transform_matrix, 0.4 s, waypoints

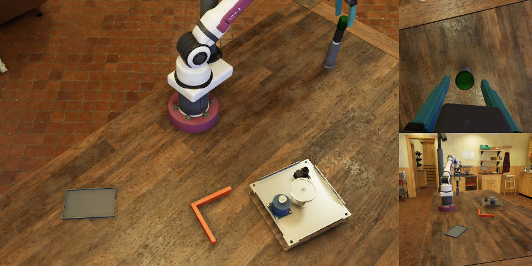R 179 537 981, 8 25 -97, 95 -32 -1, 55. Camera 673 -657 1880, -42 44 -79, 70 71 2
matrix: 0.310 0.948 0.076 0.179 0.915 -0.319 0.246 0.537 0.257 -0.007 -0.966 0.981; gripper: 0.055

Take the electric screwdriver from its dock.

matrix: 0.310 0.947 0.081 0.183 0.917 -0.320 0.239 0.555 0.252 0.000 -0.968 0.911
